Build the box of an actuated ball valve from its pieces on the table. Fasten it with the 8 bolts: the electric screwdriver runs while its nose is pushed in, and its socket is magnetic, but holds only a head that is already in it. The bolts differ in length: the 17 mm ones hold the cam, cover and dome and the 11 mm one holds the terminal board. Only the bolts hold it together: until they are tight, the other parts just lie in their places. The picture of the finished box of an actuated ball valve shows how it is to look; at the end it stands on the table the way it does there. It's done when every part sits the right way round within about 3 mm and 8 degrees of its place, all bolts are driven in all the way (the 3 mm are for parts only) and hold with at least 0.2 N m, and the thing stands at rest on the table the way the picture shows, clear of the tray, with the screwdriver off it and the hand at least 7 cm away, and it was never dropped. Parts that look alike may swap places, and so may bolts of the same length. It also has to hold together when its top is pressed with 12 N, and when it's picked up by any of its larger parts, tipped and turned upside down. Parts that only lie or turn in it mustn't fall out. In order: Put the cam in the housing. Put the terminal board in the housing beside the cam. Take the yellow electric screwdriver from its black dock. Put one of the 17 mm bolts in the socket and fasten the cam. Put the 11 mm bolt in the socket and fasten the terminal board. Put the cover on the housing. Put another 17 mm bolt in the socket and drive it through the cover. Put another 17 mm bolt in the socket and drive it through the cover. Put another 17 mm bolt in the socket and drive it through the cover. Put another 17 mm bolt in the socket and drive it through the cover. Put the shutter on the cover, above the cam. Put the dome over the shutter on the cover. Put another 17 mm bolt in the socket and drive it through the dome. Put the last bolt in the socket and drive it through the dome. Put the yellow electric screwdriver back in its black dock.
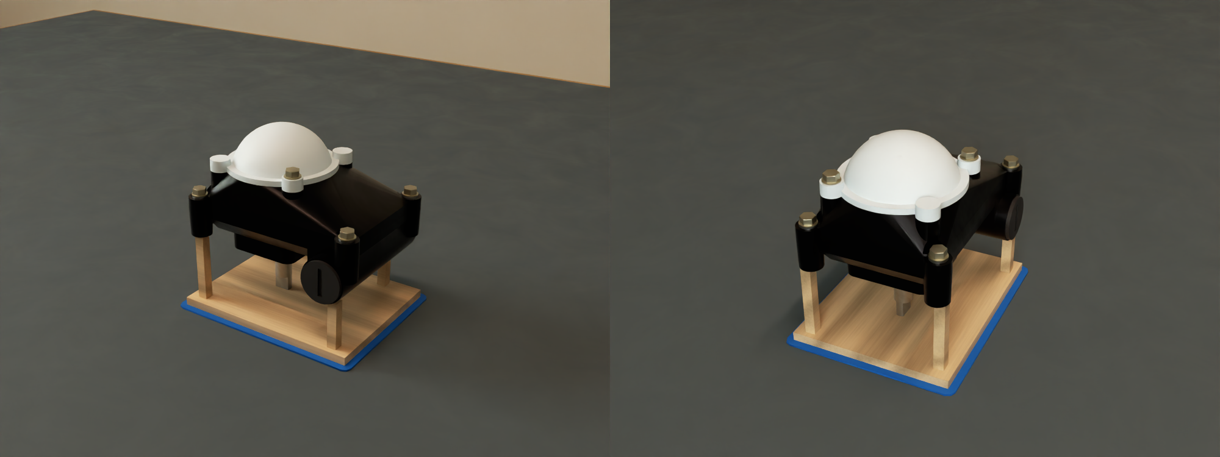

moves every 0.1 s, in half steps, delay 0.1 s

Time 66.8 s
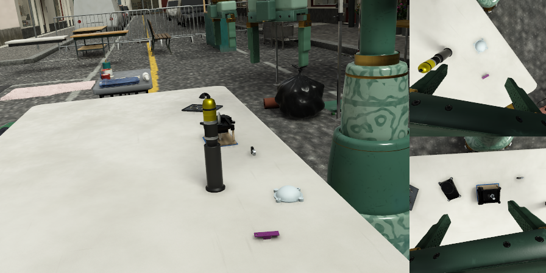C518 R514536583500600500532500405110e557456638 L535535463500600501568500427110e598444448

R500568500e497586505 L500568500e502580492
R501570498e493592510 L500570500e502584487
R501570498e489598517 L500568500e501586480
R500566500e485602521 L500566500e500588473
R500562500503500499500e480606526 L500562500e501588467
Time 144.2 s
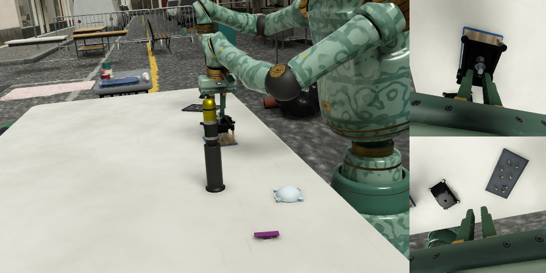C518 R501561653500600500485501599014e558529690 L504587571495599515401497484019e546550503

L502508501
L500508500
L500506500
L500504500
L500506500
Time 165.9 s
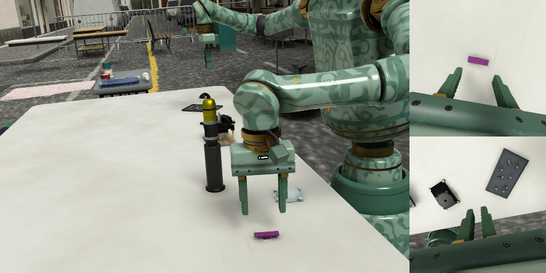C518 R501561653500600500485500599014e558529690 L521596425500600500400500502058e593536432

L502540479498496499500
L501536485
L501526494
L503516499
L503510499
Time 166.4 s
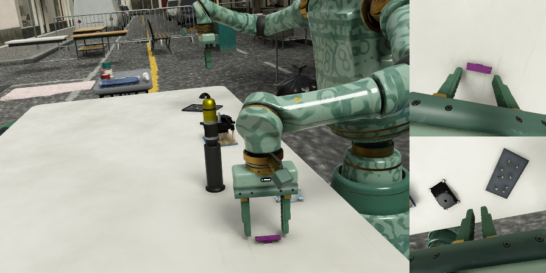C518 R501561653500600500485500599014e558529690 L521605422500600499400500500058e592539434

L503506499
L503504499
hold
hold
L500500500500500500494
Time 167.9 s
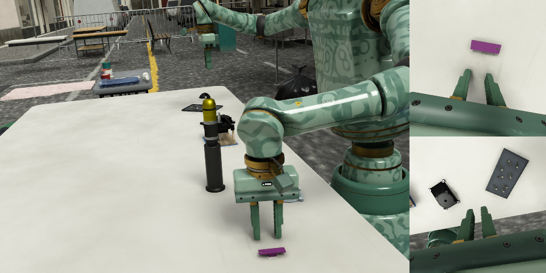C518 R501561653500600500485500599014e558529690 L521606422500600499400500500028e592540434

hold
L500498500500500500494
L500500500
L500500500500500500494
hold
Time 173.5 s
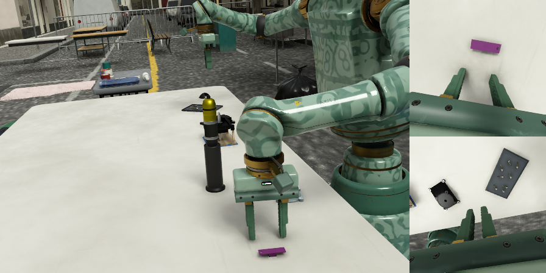C518 R501561653500600500485500599014e558529690 L521606422501600499400501500057e592540434

hold
L501496498
L501490498
L500484500
L498472499
L500460500
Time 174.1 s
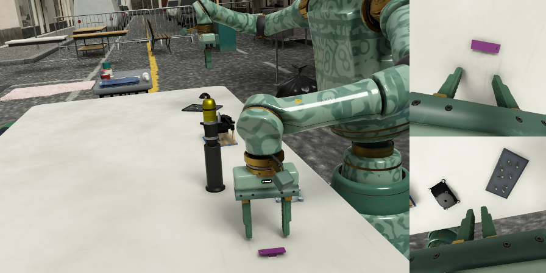C518 R501561653500600500485500599014e558529690 L521604422501600499400501500058e592539434

L502452505
L503452513
L502466514
L502486514
L502502510
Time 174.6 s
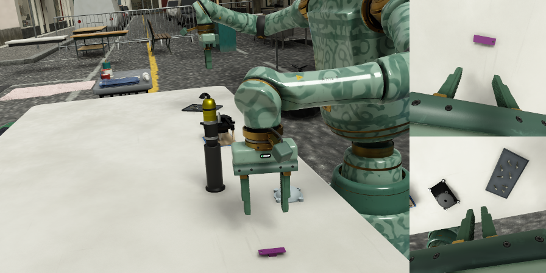C518 R501561653500600500485500599014e558529690 L521593424500600499400500500058e593535432

L501510503
hold
hold
hold
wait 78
L501498494
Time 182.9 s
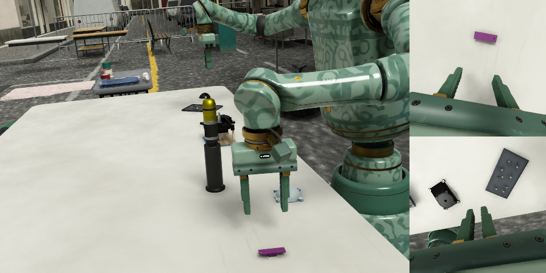C518 R501561653500600500485500599014e558529690 L521594425501600499400501500058e593535432

L500494487502498501500
L499488470501496503500
L497480453499494502500
L497484449499494502500
L499498454500492500500
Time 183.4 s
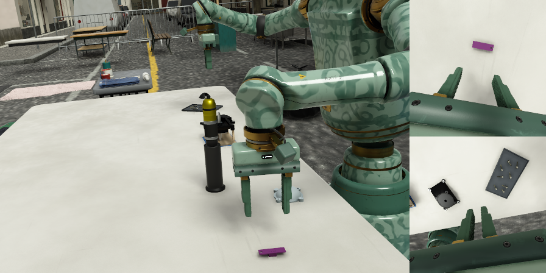C518 R501561653500600500485500599014e558529690 L521592418500600500400500497058e592534432

L499510470500494500500
L502516487
L504514497
hold
L500500500
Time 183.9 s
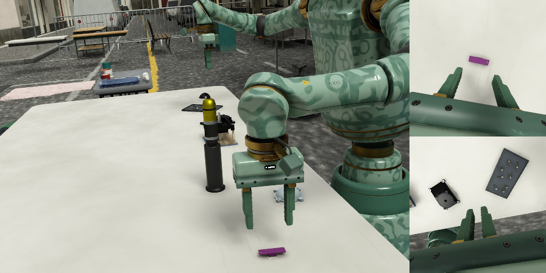C518 R501561653500600500485500599014e558529690 L521594411500600500400500494058e590535433

hold
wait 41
L500502500
L502510496
L503522490
L502534483
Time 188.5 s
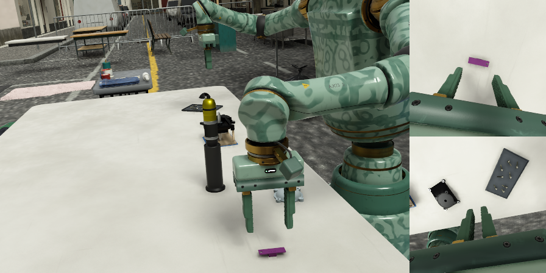C518 R501561653500600500485500599014e558529690 L521596411500600500400500494058e590536433

L503538481
L501532489
L502522496
L502514501
L502508501
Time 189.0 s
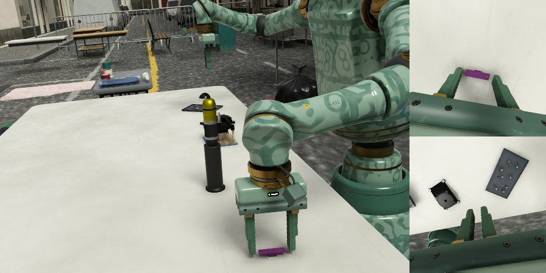C518 R501561653500600500485500599014e558529690 L521605408500600500400500494058e588539435

L500506500
hold
hold
L500500500498500499494
hold
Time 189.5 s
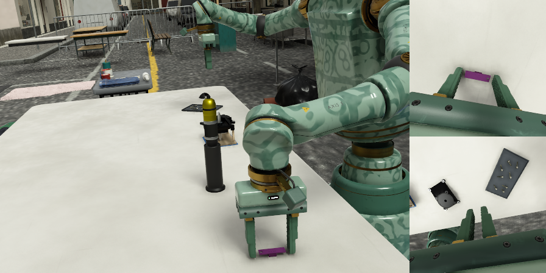C518 R501561653500600500485500599014e558529690 L521606408500600500400500494058e588540436

L502498501500500500494
hold
L500498500500500500494
hold
hold
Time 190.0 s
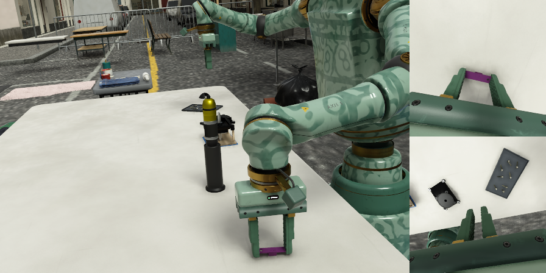C518 R501561653500600500485500599014e558529690 L521606408500600499400500494046e588540436

hold
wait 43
R503498490498502499500 L502496501
R506498479496504500500 L502490501
R508496463491510500500 L502482501502500501500
R509494448486516497505 L500474504504500502500
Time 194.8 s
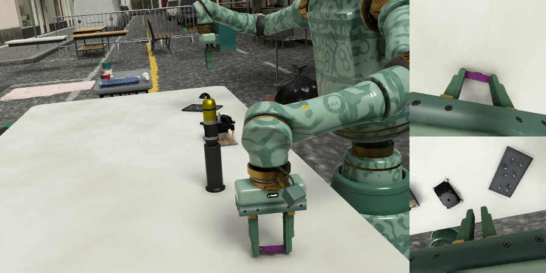C518 R501561649501600497487503599014e558529690 L521605408500600500400500494045e588539435

R512494432477522493500 L501464516513500502500
R516494421471528492500 L499454533520500501500
R517494414467532490500 L499448554526500502500
R516494412464534486500 L501444572529498504500
R515494413463536481500 L502444584531498505500
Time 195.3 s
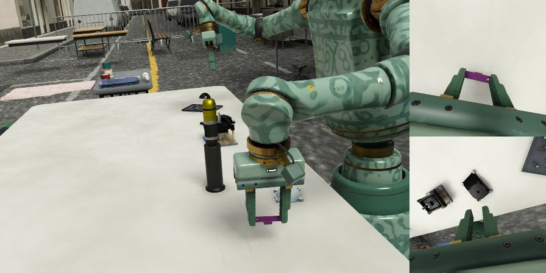C518 R505560629505596472513527595019e555531687 L521593417497599515400498493045e590536433

R514494415462538478500e502532487 L501446590532498503500
R514494415461536475500 L501446590530500502500
R513490417460534473504 L501446590530500502500
R514486420460534468500 L500450592532498503500
R516486421459532466500 L499450594530498502500
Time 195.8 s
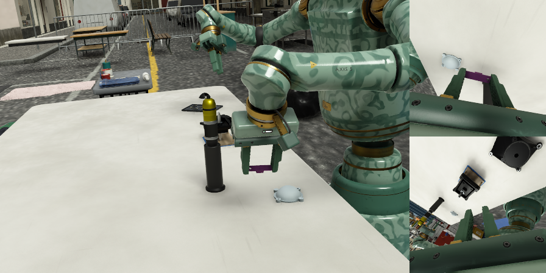C518 R509558605510578438552549570023e555539684 L521578441494591541400497491045e596531431

R516486421460530464500 L501452595530500502500
R515486422459528461500 L504452594529500504500
R514486424459526457500 L502452593529498504500
R515486427460522455500 L501452595530498502500
R513486426460518455503 L499454598530500502500
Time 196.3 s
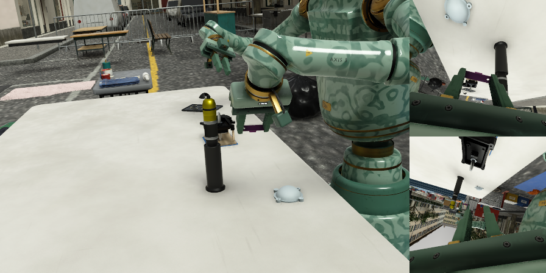C518 R513554584513545412584542534023e557550678 L521565467490577563401496489045e598530430

R511486427463514454500 L499456598530500502500
R508488432465510455497 L500456597529500504500
R507490438467508459500 L501456595529498504500
R507490447473506468500 L499458594530498502500
R508490454481502477500 L497462597530500502500
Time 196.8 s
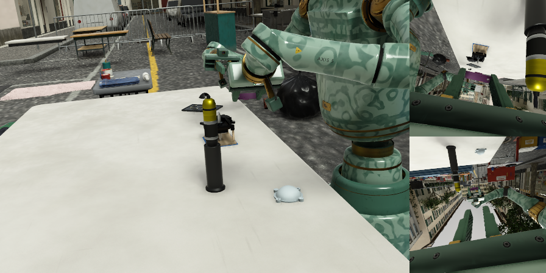C518 R515551565515509401598511516021e559565667 L521554493488557581401497487045e597534431

R507496465489500486500 L496466599529500504500
R504500475 L497468597529498504500e480536521
R504500484 L499470598530498502500
R503500490 L501476599532500503500
L501482599532500503500
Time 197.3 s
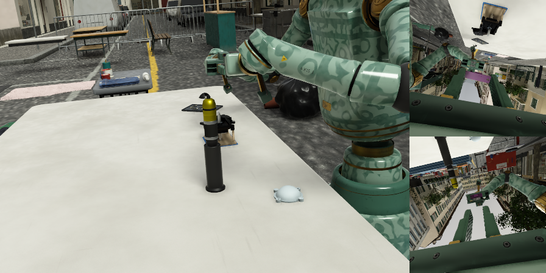C518 R517550557515501401599504515021e559569660 L520545520487533594401499487045e591544437

L500486597530498502500
L500498588529498504500
L501514577528498503500
L498524560521498502500
L498528544515500501500
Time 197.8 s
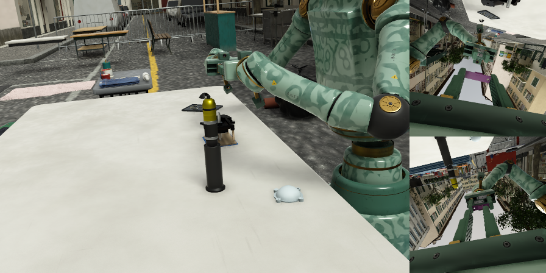C518 R516550557515501401599504515021e559569659 L520545543486506599401500486045e586561450

L497522528509500500500
L498514521
L497506514
L498500508
L498500504
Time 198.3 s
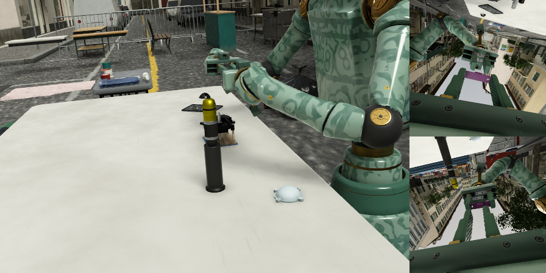C518 R516550557515501401599504515021e559569659 L518549550486501599401500486045e586568458

hold
hold
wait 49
R505498496
R507500490
R508500480500502496500
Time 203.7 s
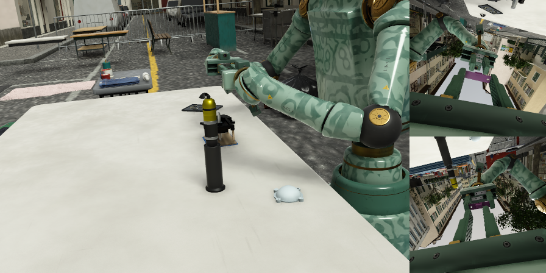C518 R517550556515501401599504515021e559570659 L518550550486501599401500486045e585568458

R509500473501502494500
R507500477
R506500483
R505498489
R504498493
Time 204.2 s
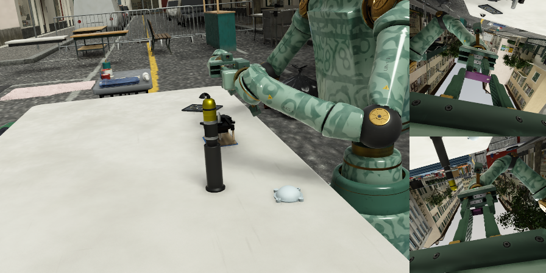C518 R519550551514501401599501514021e558571656 L518550550486501599401500486045e585568458

R501498494
R501498494
hold
R502500496
R502500496500500500479
hold
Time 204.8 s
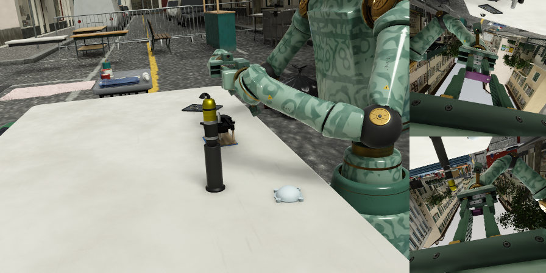C518 R519550550514501401599501514021e558571655 L518550550486501599401500486045e585568458

hold
hold
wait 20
L500498500502498501514
L500498500502498501509
L502500501500500500500
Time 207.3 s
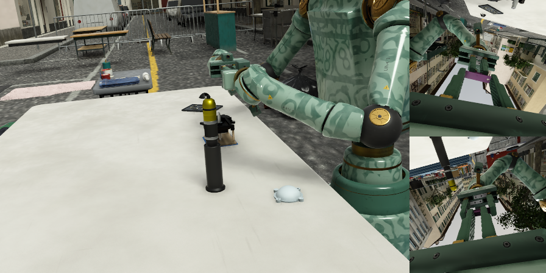C518 R519550549514501401599501514013e558571655 L518549550486500599401500486059e586568458

hold
L500498500
hold
R501498503 L501500498
R499498506 L502500492
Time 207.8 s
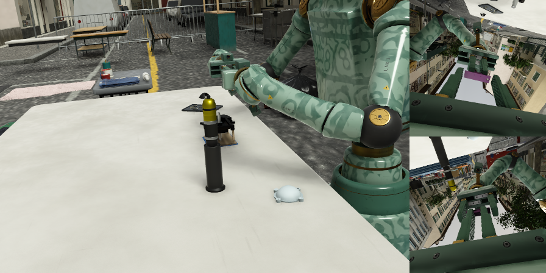C518 R519550549514501401599501514013e558571655 L518549550486500599401500486054e586568458

R500498509 L504500488
R498500513502500501500 L505500482
R497500519506500501500 L504498475e509490482
R493506526517500502500 L503498463494500499500
R491514531531500505500 L504502448483500498500
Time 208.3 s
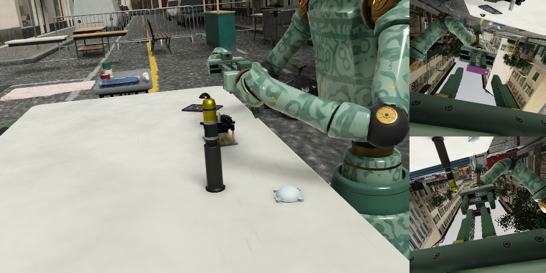C518 R518550553514505401599501514013e558570658 L519550545486501599401500486054e588567456

R487526534547498509500 L507504434471500496500
R484536537563498510500 L511502422458500494500
R478542538571500511500 L511498418452502493500
R475542539572500512500 L508496414449502494500
R474542538575500511500 L508494414449500494500
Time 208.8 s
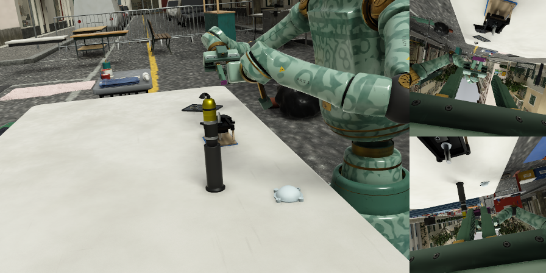C518 R514559563512555417599502515013e546552667 L521550525487535593401500486054e590550440

R475544535575500511500 L512494416450500492500
R477544531573500511500 L512496414450500492500
R477544531573498511500 L511496409449502494500
R479544528569498511500e451454430 L510496406450502492500
R482546522563500510500 L509498408450500492500
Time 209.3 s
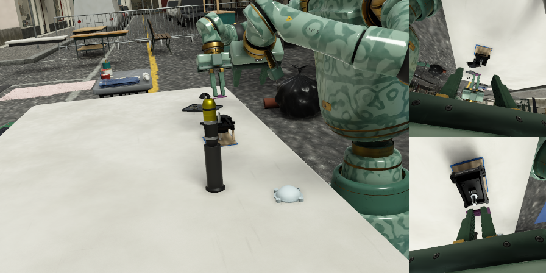C518 R506572572504596471599501517013e529533657 L524549500490574566401499486054e591530432

R490548515546500508500 L507494407452500493500
R497548505525498504500 L508488405452500493500
R502542501 L508486405454500492500
R503530499 L508486405456502493500
R503516499500500500500 L509488408461502493500
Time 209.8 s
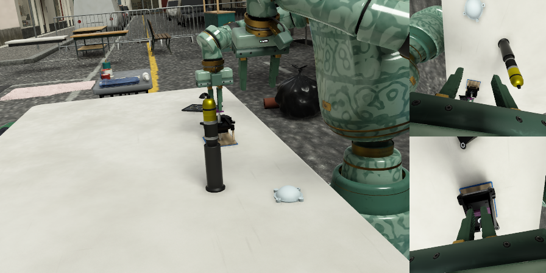C518 R504584575500600500598500517013e524531645 L526546474495596528401499486054e590519430

R503506499 L509490412464500495500
L509490421472500497500
L508490437479502496500
L507492452486502497500
L505496469492500498500
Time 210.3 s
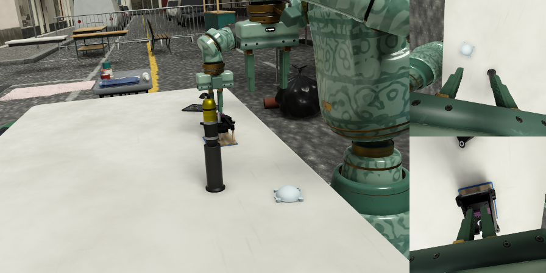C518 R504586575499600500598501517013e524532644 L528543453499600503401499486054e593514429

L504498484496500500500
L501500494
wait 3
L502498501
hold
hold
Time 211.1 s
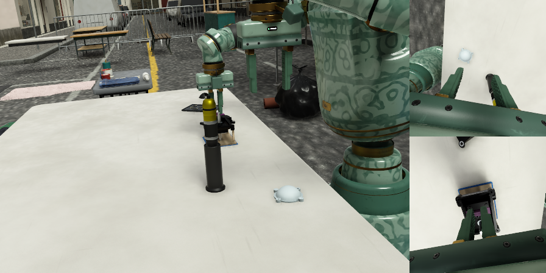C518 R504586575500600500598500517013e524532644 L529543450499600500401499487054e594513428

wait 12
R500500500
R501504498
R501510498497502501500
R501512498
R501510498
R501508498
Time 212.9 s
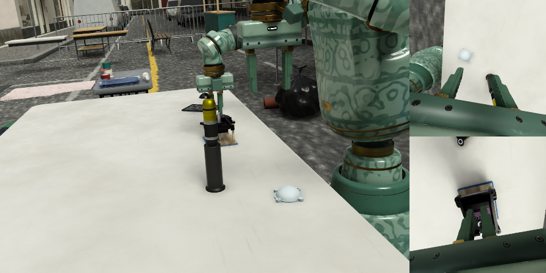C518 R504588574499600499599501516013e525534644 L529543450499600500401499487054e594513428

R500508500
R500506500
R502504501
hold
hold
